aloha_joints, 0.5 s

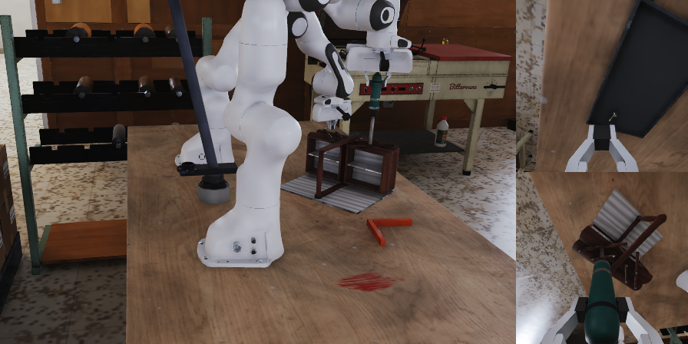R joints 17 0 19 113 0 67 -38, 507 -27 369, 0 0 -100, -97 26 0, 30. L joints -9 41 -17 107 20 35 71, 625 636 41, 0 -1 -100, -94 -34 1, 0. Camera -231 -1581 674, 22 91 -34, 98 -22 3
[-0.162, 0.718, -0.299, 1.870, 0.354, 0.610, 1.232, 0.00, 0.301, 0.006, 0.340, 1.964, 0.003, 1.177, -0.668, 0.38]

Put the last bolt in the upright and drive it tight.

[-0.162, 0.718, -0.299, 1.869, 0.354, 0.610, 1.232, 0.00, 0.301, 0.009, 0.340, 1.976, -0.001, 1.163, -0.665, 0.00]
